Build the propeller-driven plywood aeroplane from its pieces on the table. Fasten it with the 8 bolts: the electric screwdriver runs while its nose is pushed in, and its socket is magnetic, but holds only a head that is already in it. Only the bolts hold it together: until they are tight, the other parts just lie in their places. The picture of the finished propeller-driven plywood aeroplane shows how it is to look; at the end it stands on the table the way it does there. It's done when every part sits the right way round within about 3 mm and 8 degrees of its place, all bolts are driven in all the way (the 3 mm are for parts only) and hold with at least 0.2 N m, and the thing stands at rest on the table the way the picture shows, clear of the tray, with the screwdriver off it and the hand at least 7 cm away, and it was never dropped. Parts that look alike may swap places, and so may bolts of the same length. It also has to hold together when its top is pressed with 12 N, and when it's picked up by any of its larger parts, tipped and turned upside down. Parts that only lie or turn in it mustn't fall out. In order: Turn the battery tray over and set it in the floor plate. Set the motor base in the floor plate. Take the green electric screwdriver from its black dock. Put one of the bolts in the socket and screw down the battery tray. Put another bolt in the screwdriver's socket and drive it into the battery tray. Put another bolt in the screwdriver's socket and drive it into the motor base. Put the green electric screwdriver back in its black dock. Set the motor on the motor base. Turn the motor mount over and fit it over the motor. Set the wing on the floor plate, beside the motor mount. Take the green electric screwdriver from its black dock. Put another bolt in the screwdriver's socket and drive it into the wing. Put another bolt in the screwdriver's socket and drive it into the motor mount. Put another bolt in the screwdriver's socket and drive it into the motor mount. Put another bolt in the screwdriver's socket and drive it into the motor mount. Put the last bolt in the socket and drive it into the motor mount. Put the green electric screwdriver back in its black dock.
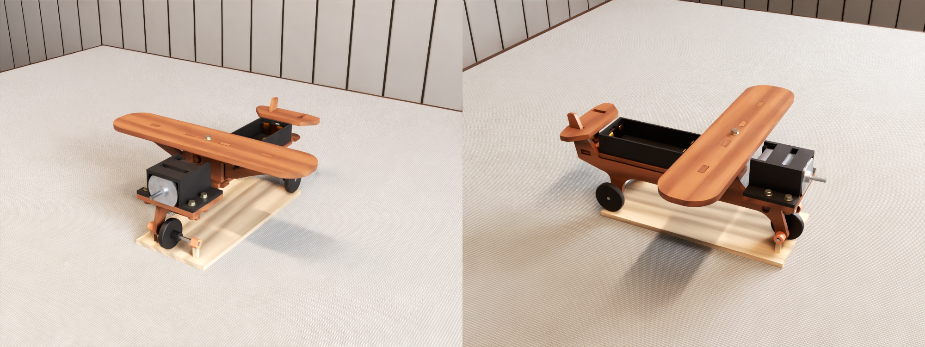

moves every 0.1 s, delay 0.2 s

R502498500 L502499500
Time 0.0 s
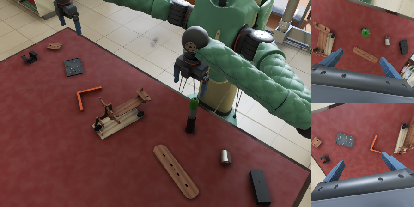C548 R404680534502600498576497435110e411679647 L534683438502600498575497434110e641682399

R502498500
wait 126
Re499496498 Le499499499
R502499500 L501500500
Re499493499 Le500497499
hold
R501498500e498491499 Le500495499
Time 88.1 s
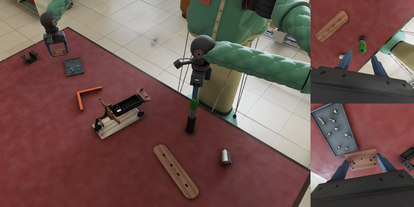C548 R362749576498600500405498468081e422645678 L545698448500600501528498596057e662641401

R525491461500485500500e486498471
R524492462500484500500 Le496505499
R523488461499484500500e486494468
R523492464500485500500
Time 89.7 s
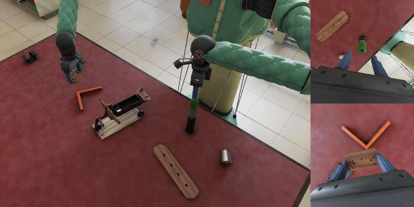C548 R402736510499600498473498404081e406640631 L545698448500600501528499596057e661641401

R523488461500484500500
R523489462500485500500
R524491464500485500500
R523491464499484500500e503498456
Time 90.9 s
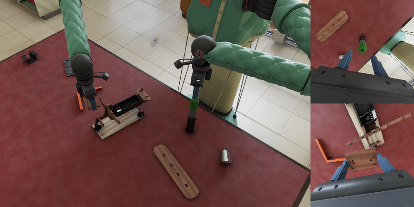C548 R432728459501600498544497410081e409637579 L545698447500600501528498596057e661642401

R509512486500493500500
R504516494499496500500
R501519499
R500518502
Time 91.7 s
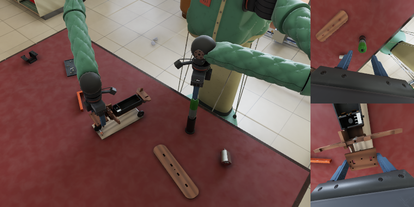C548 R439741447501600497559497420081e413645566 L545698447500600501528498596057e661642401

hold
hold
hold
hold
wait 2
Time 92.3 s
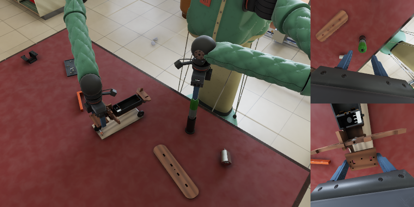C548 R439742447501600497559497419081e413645566 L546698447500600502528498596057e661642401

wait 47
R500499502
R500500502
R500503502
R500505502501500499500
R499505502
R500503502500500500500
R500502502
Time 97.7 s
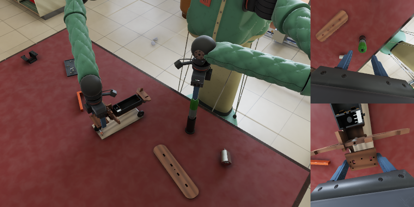C548 R439744448502600498559498419081e413646565 L546698447500600502528498596057e661642401

hold
hold
hold
hold
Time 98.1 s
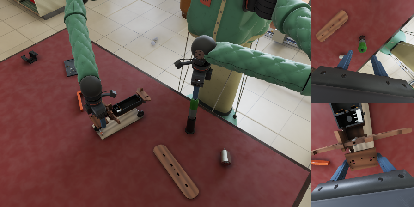C548 R439745448501600499559498419081e413646565 L546698447500600502528498596057e661642401

hold
hold
hold
hold
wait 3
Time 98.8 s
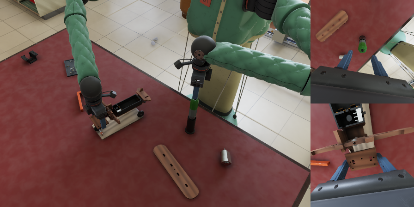C548 R439746448502600498559498419081e413647565 L545698447500600502528498596057e661642401

hold
hold
hold
hold
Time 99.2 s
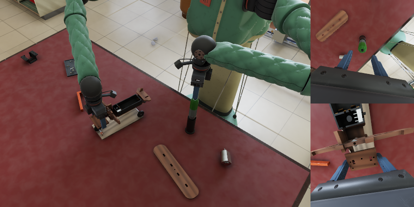C548 R439745448502600498559498419081e413647565 L546698447500600502528498596057e661642401

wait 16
R500500502
R500502502
hold
hold
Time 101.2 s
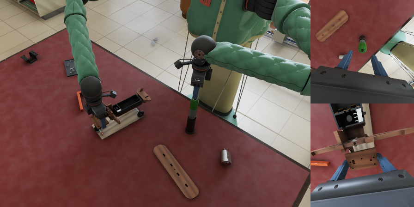C548 R439746448502600498559498419081e413647565 L546698447500600502528498596057e661642401

R501500502
hold
R500500502
hold
R500500501
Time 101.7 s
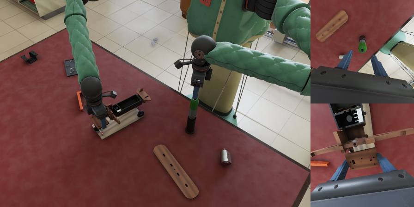C548 R439746448501600498559498420081e413647565 L546698447500600502528498596057e661642401

hold
R500500502
hold
hold
R500501501
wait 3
R500502501
hold
R500503502e502503494
R500504502 Le496501499
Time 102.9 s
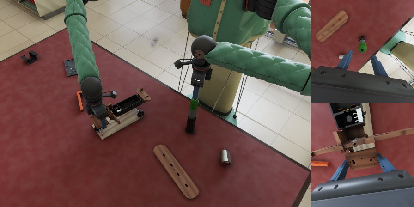C548 R439746448501600499559498419081e413647565 L546698447500600502528498596057e661642401

R500499501
hold
R500499502
hold
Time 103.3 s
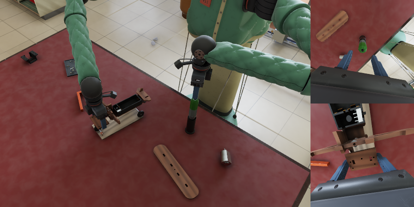C548 R439746448501600498559498420081e413646565 L545698447500600502528498596057e661641401

hold
hold
hold
hold
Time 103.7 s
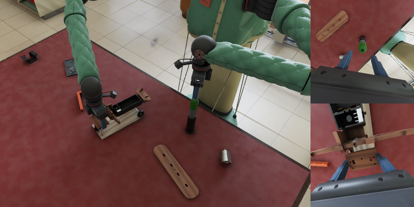C548 R439746448502600498559498419081e413646565 L546698447500600501528499596057e661641401

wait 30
R499499502
R500500501
R500500501
R500501502
R500501502
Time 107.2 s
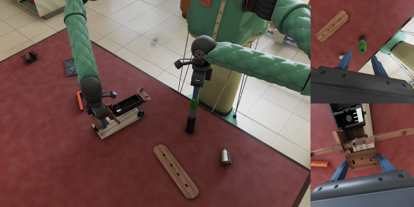C548 R439747448502600498559498419081e413646565 L546698447500600502528498596057e661641401

R500502501
hold
hold
hold
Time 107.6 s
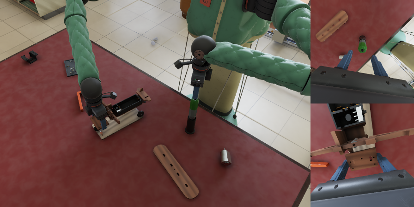C548 R439748448502600498559498419081e413647565 L546698447500600501528498596057e661641401

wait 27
R500500501500501500514
R500499501500500500511
R500498502
hold
hold
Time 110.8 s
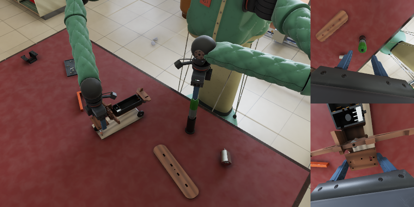C548 R439748448502600498559498419092e413647565 L546698447500600502528498596057e661641401

R501498501
hold
R500498501
hold
hold
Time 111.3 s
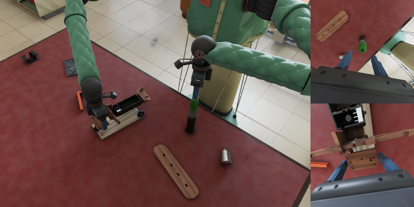C548 R439747448502600498559498419092e413647565 L546698447500600502528498596057e661641401

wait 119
L500500502500500500503
R500497502 L500504502500499500500
R500495502 L500510501500499500493
R500494501 L499517500500498500500
R500492500 L499523500
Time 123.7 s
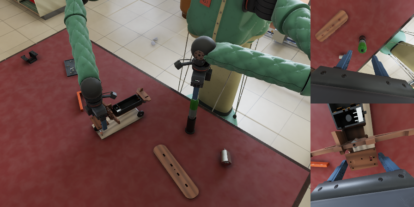C548 R439747448502600498559498419092e413647565 L546699447500600502527498596060e661642401

R500490501 L499527501
R500489501 L499530502
R500490502 L499531503
R500491502 L500529503
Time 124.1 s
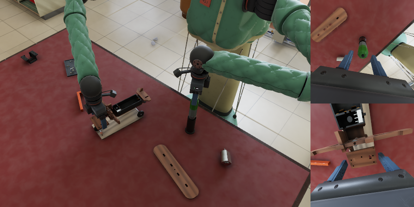C548 R439744448501600498559498420092e413645565 L545709447500600502526498597053e661647401

R500491502 L500523502
R500492501 L500516501e495507500
R500495501 L500509501
R500497501 L500503502
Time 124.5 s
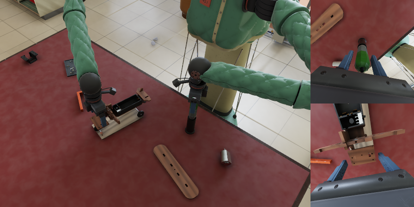C548 R439741448501600498559498420092e413643566 L545722447500600502526498597053e660654401

L500500502
hold
L500499501500500500467
hold
hold
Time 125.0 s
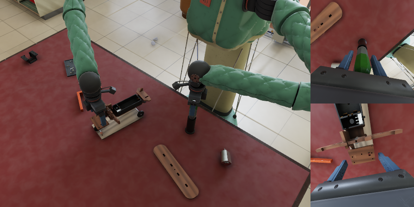C548 R439740448502600498559498419092e413643566 L545725447500600502526498597053e660654401

hold
L500498501
hold
hold
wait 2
